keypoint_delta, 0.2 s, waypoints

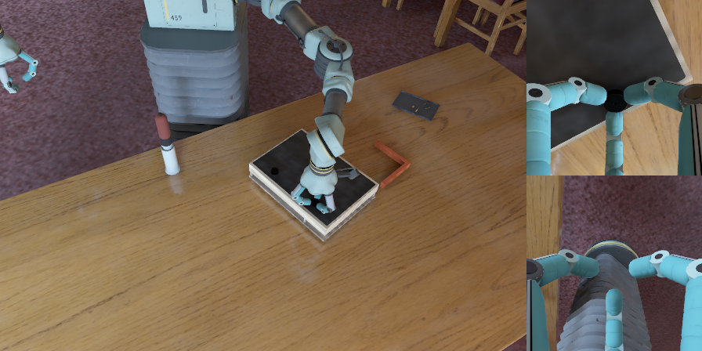R -676 742 937, 0 100 0, -20 0 98, 34, tips 0 -25 132, 21 12 132, -21 12 132. L 150 930 670, 0 100 0, 59 0 -81, 21, tips 0 19 132, 16 -8 132, -16 -9 132. Base. Camera 1002, 1 77 64, 100 -1 0

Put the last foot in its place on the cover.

R500500500499500505501500496t500500500i500500500m500500500 L500507500497501503502501495t500500499i499500499m502501499 B500500500
